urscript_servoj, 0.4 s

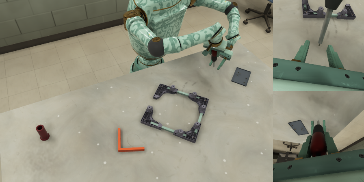R joints 109 21 -84 89 138 -92 -15, 512 14 249, -8 42 -90, -94 -33 -7, 32. L joints 73 53 -77 110 114 -47 152, 498 91 101, 14 -79 -60, -98 -17 0, 46. Torso joints 235. Base. Camera 1024 -966 1086, -51 42 -75, 63 78 0
servoj([1.9065, 0.3711, -1.4625, 1.5503, 2.4001, -1.6103, -0.2600]) # right
rq_move(182) # right
servoj([1.2809, 0.9306, -1.3402, 1.9215, 1.9839, -0.8124, 2.6519]) # left
rq_move(149) # left
set_torso([0.235])
set_base([0.000, 0.000, 0.0000])

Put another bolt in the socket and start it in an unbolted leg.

servoj([1.9188, 0.3793, -1.4574, 1.5493, 2.4186, -1.6237, -0.2586]) # right
rq_move(255) # right
servoj([1.2817, 0.9535, -1.3301, 1.9287, 2.0124, -0.8255, 2.6356]) # left
